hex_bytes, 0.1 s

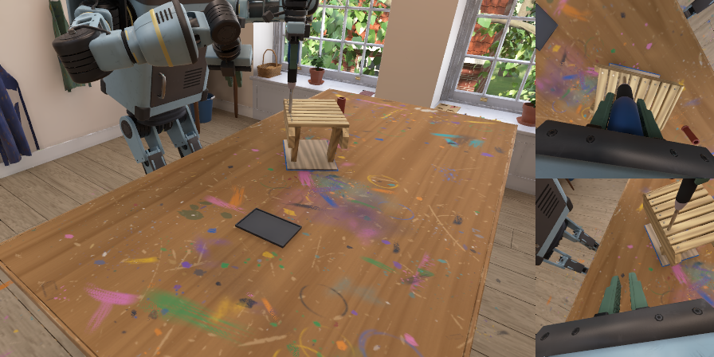R -87 246 959, 6 78 62, 100 0 -10, 15. L 82 223 1104, -1 100 -1, -1 1 100, 36. Base. Camera 563, 1 50 86, 100 -2 0

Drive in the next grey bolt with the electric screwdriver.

800800800800800800DCB7FD7FE8147FF808801FFB800800800
